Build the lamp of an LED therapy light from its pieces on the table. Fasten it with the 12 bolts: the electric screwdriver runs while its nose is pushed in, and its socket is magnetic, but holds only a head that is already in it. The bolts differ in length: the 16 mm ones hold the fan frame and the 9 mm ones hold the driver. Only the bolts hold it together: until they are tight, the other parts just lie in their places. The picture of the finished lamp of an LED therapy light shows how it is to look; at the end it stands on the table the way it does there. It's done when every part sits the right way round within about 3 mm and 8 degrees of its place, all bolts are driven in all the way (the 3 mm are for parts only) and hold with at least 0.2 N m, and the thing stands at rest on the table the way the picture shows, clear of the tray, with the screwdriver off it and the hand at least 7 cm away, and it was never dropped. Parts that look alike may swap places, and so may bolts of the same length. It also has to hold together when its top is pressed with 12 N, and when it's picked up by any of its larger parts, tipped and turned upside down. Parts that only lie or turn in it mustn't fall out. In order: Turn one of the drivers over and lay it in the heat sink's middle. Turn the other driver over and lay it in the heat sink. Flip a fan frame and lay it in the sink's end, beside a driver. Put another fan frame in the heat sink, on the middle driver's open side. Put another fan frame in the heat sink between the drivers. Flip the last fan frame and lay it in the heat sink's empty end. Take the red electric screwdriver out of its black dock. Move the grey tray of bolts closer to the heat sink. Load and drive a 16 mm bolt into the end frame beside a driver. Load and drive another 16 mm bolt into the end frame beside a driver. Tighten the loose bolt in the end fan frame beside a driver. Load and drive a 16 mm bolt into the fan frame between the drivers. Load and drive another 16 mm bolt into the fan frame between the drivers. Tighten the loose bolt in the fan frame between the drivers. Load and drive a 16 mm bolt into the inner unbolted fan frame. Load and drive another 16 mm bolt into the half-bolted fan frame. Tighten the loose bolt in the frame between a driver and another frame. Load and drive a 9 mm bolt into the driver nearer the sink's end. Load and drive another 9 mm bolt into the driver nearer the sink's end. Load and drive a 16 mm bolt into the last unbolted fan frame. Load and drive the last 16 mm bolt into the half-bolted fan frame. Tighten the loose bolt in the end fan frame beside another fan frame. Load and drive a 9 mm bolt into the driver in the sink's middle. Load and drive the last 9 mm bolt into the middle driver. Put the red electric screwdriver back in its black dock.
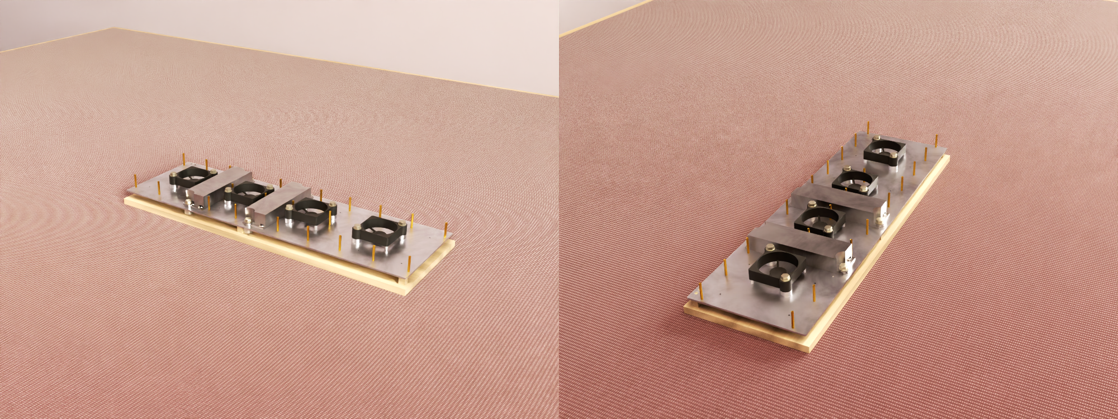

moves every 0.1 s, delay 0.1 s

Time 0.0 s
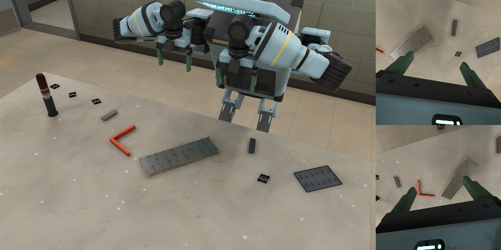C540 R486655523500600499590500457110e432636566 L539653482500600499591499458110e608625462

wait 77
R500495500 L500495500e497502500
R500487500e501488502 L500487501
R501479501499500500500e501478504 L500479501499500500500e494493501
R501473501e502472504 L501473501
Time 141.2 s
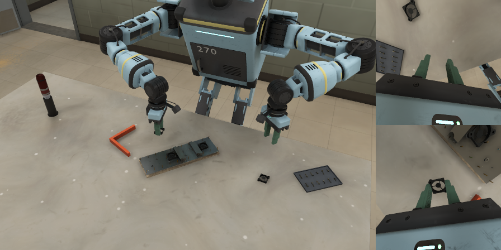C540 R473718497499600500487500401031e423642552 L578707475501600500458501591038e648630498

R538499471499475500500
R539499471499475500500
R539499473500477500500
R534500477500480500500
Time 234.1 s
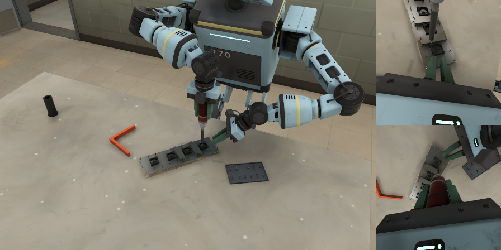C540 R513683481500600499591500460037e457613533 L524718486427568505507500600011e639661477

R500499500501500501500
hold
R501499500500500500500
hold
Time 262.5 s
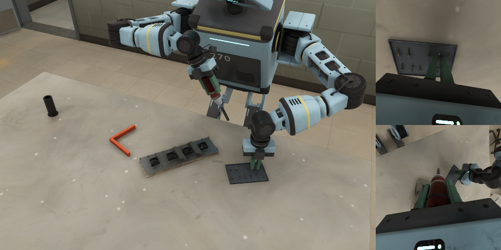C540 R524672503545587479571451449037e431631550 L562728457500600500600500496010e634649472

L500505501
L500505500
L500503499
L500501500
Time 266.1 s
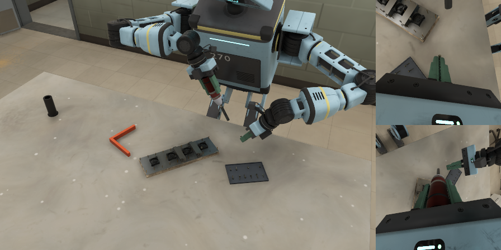C540 R524672503545587479571451449037e431631550 L551713485443578526560518578002e658654485

L485490526521485509500
L483487521515490506500
L485489514508495503500
L490493507
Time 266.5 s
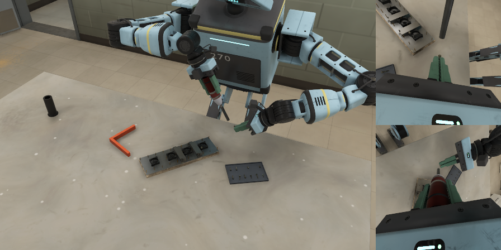C540 R524672503545587479571451449037e431631550 L545708496429562532541500591002e659656486

L494496503e495497496
L497497502
hold
L499499501
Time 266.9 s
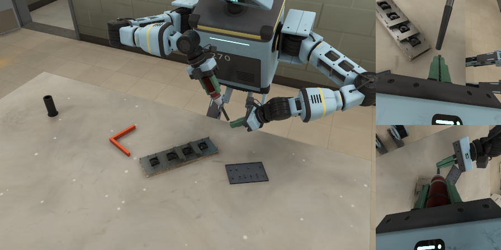C540 R524672503545587479571451449037e431631550 L542707497428562532541500591002e657655485

hold
hold
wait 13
L500500499
L498499497
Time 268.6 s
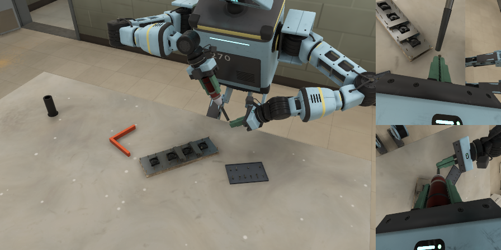C540 R524672503545587479571451449037e431631550 L542706497428562532541500591002e657655484

L497498497
L497497497
L498496498
L498495499
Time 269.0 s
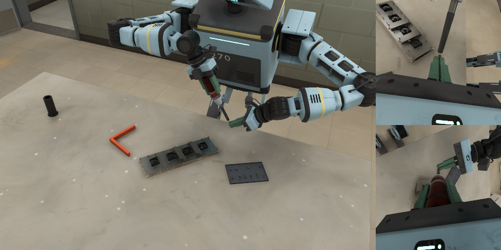C540 R524672503545587479571451449037e431631550 L541705496428562532541500591002e656655484

L498495500
L497495501
L497496502
L497495502500500501500
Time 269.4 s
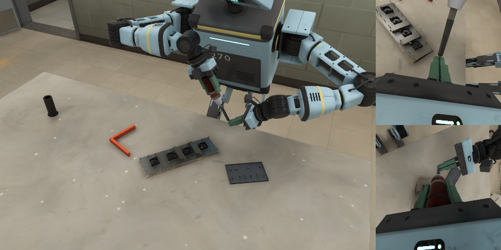C540 R524672503545587479571451449037e431631550 L540704496429562532541500591002e655655483

L497495502
L497494502
L497494502
L497494502
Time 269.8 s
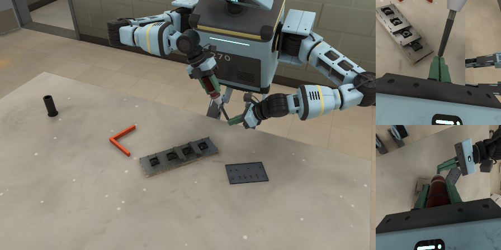C540 R524671503545587479571451449037e431630551 L540702496429562532541500591001e655654483

L498495501
hold
hold
hold
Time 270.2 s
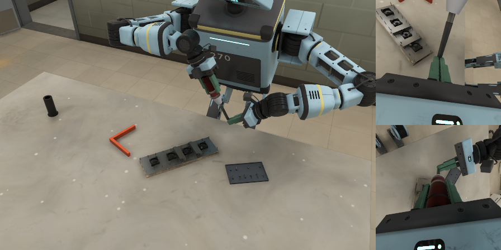C540 R524671503545587479571451449037e431631551 L539702496429562532541500591001e655654483

hold
L500499501
L501501500
L501502500
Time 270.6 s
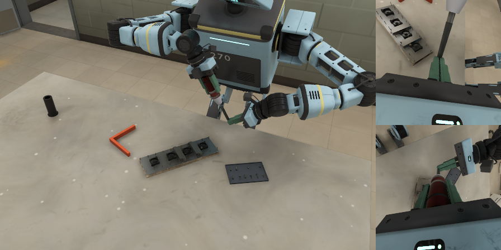C540 R524671503546587479570451449037e431631551 L540702496428562532541500591001e655654483

L501502500
L501501500
L501501500
hold
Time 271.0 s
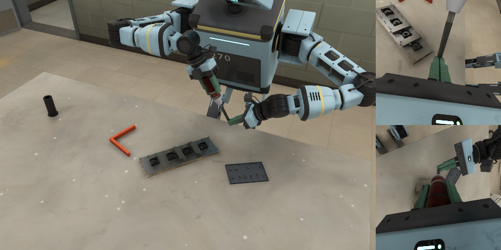C540 R524672503546587479570451449037e431631550 L540703496428561532541500591001e655655483

hold
hold
hold
hold
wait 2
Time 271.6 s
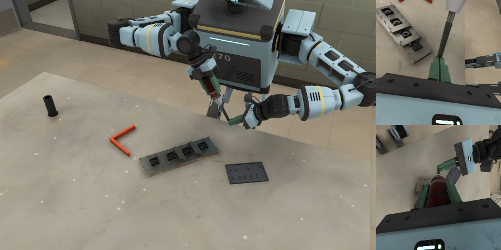C540 R524672503546587479570451449037e431631550 L540703496428561532541500591002e656655483

hold
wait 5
L500501500500500500514
L500501500500500500509
hold
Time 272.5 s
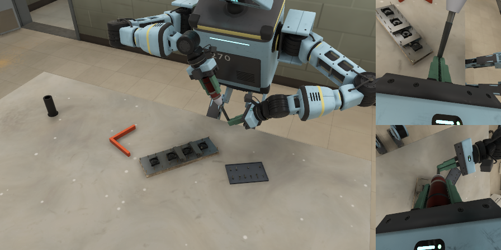C540 R524672503545587479571451449037e431631550 L540703496428561532541500591016e656655483

hold
L501499500
R497497499500499502500 L505498497500499499500
R494497497501498505500 L507500493500497499500
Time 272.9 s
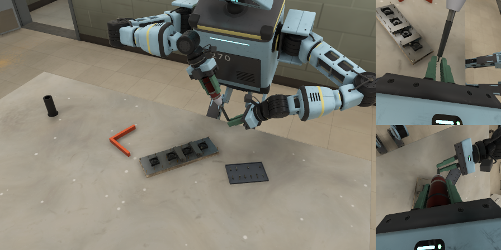C540 R524672503545587479571451449037e431630550 L540703496428561532541500591011e656655484

R492503490503496512500 L496508489499492497500
R490511484505494519500 L481518486499487496500
R488515480507493522500 L470523485499484496500e470506482
R488515479507493521500 L468525485499483496500
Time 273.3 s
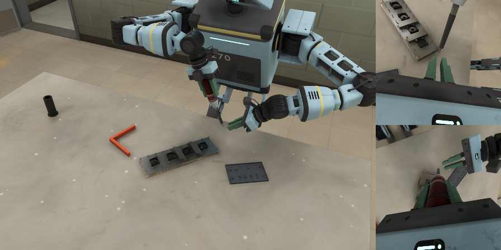C540 R520675498527596488583471452037e440626542 L536708491427565521527499596011e650656480

R490512482506493519500 L472521488499485497500
R492509486505494515500 L478517491499488499500
R494509491503497510500 L485513495499493500500
R497508495501498505500 L490510498
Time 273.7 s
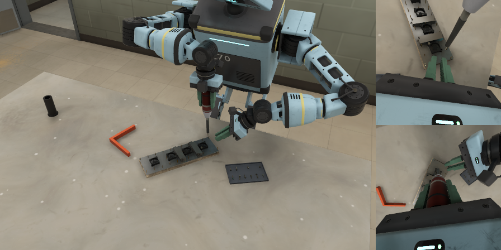C540 R516680491502600498591498459037e451624534 L525717486426567506508500600011e640664477

R499504499 L495505500
R500501501 L499501500500499500500
hold
R500499500
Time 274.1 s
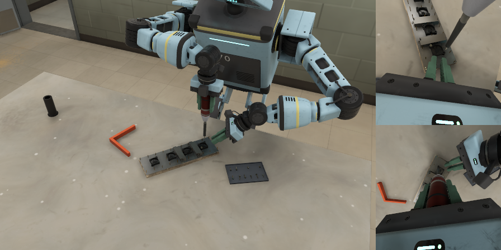C540 R515682491499600499592500460037e451624534 L523718486426567505506500600011e639665477

hold
hold
hold
hold
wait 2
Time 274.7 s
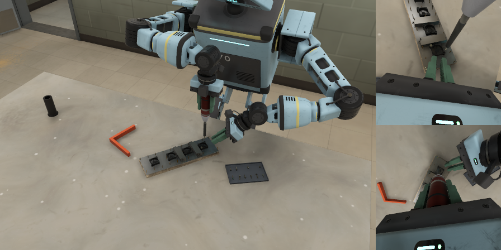C540 R515682490499600499592500460037e451624534 L523719486426567505506500600011e639665477

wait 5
R500500500 L500502500500500500489
R502503501 L500506500
R502505501 L500509500
R502505500 L500510500
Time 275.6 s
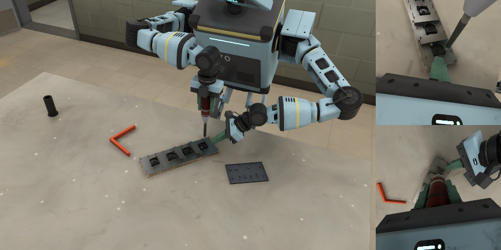C540 R516684491499600499592500460037e451625534 L523721486426568505506500600000e639666477

R500503500 L500509500
R500501500 L500509500
R500500500 L500507501
L500504501
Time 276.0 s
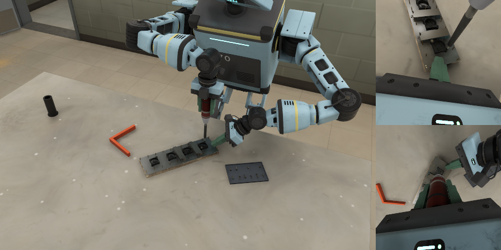C540 R516685491499600499592500460037e451626533 L523725486426568505506500600000e639668478

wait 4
L500500500
L500501500
L500503500
L500504500
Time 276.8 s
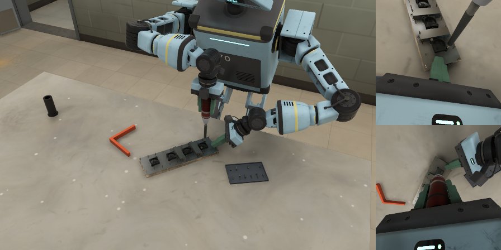C540 R516685491499600499592500460037e451626533 L523725486426567505506500600000e638669478

L500505500
L501505500500500499500
hold
hold
hold
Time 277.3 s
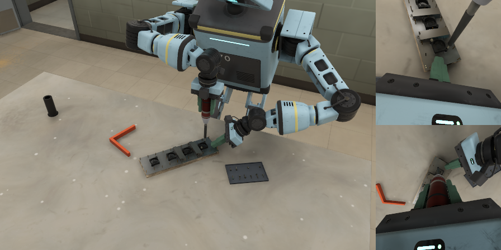C540 R516685491499600499592500460037e451626533 L523725486426567505507501600000e639669478

L501504500
hold
Le504520510
hold
hold
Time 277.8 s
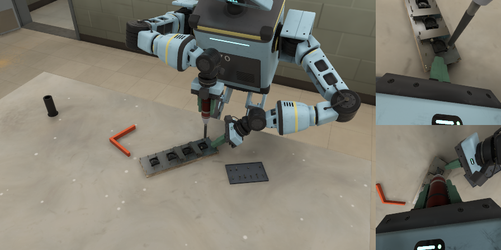C540 R516685491499600499592500460037e451626533 L523725486426567505507500600000e640674481

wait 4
L501505501
hold
hold
L501504500
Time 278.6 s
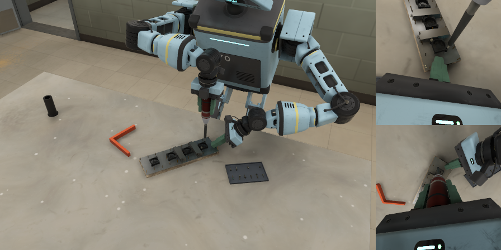C540 R516685491499600499592500460037e451626533 L523725486426567505507500600000e640674481

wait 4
R499498500
R499498499
R499499499
R500502499
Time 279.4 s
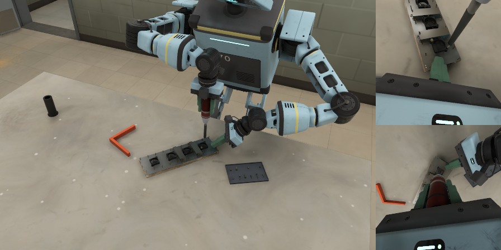C540 R516685490499600499592500460037e451626533 L523725486426567505507500600000e640674481

R500504500
R500504500e501499499
R500503500
R500503500
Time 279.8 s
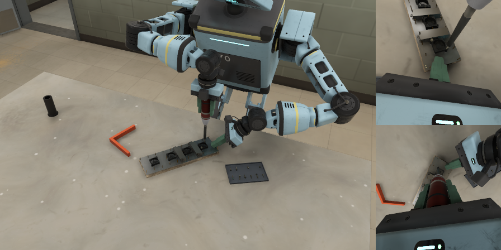C540 R516687490499600499592500460037e451626533 L523725486426567505507500600000e640674480

R500504500 L501505500
R500505500
R500504499
hold
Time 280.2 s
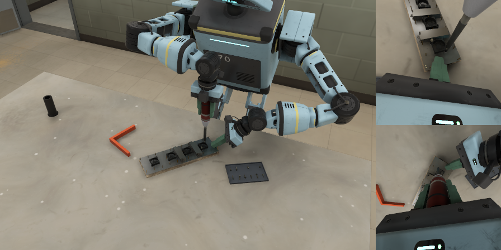C540 R516689491499600499592500460037e451627533 L523725486426567505507501600000e640674481

hold
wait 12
R499500500
R499502500
R500503500
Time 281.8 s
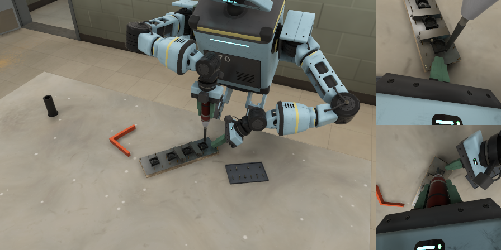C540 R516689490500600499592500460037e451628533 L523725486426567505507501600000e640674481

R500503500501500501500
R500503499
R499504500
hold
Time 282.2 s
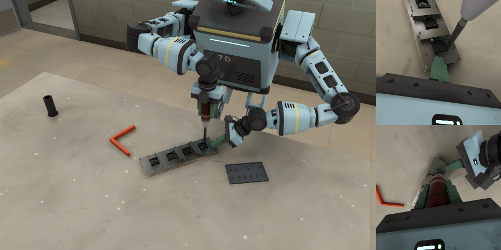C540 R516690490499600499592500460037e452628533 L523725486426567504507501600000e640674481

hold
hold
R500504500
hold
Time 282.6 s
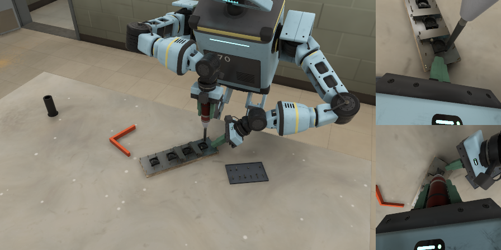C540 R516690490499600499592500460037e452628533 L523725486426567505507501600000e640674481

R499504500
R499504500
hold
hold
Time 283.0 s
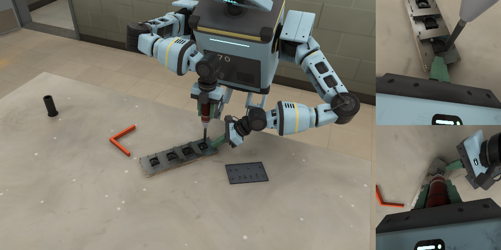C540 R516690490499600499592500460037e452628533 L523725486426567504507501600000e640674481

hold
R499504500
hold
R499505500
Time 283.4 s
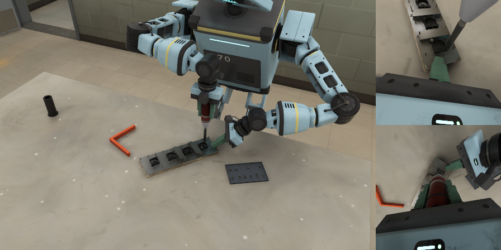C540 R516690490499600499592500460037e452628533 L523725486426567505507501600000e640674481

hold
hold
hold
hold
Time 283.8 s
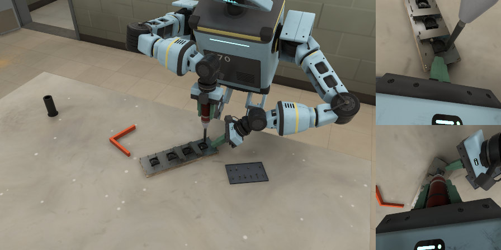C540 R516690490499600499592500460037e452628533 L523725486426567505507501600000e640674481

hold
hold
hold
hold
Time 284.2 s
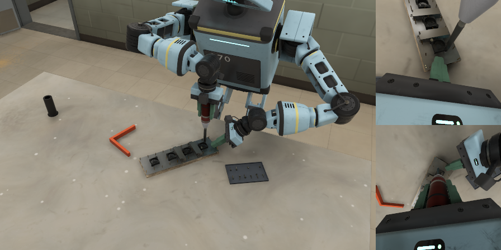C540 R516691490499600499592500460037e452628533 L523725486426567505507501600000e640674481

Re497539498
hold
hold
hold
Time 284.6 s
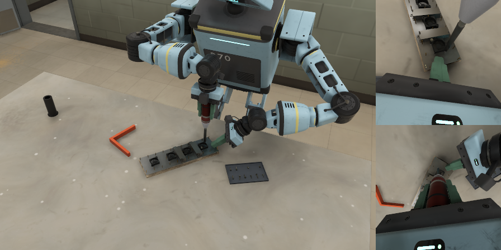C540 R516691490499600499592500460037e451638532 L523725486426567505507501600000e640673481

hold
hold
hold
hold
